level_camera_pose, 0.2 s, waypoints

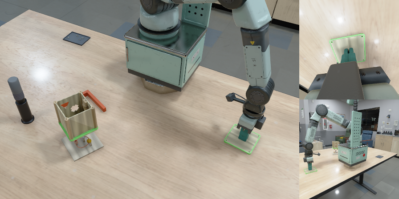R 346 871 712, 0 100 0, -57 0 -82, 4. Camera 893, 1 70 72, 100 -1 0
R587718428500600500443500418004

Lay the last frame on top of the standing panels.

R585712428500600500442500419000
